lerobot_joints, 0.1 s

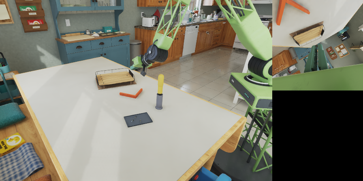R joints -13 39 121 -116 44 -2, 875 34 225, 67 -49 -56, 71 64 28, 6. Torso joints 651. Base. Camera 725 1042 600, 10 -88 -47, -99 -12 -1
{"j1.pos": -12.9, "j2.pos": 39.1, "j3.pos": 120.8, "j4.pos": -115.7, "j5.pos": 44.4, "j6.pos": -1.9, "grip.pos": 6, "t1.pos": 651.4, "forward.pos": 0.0, "left.pos": 0.0, "turn_left.pos": 0.0}

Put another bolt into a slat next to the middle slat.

{"j1.pos": -11.7, "j2.pos": 39.9, "j3.pos": 119.1, "j4.pos": -111.0, "j5.pos": 43.7, "j6.pos": 1.8, "grip.pos": 0, "t1.pos": 651.4, "forward.pos": -0.1, "left.pos": 0.1, "turn_left.pos": 0.0}
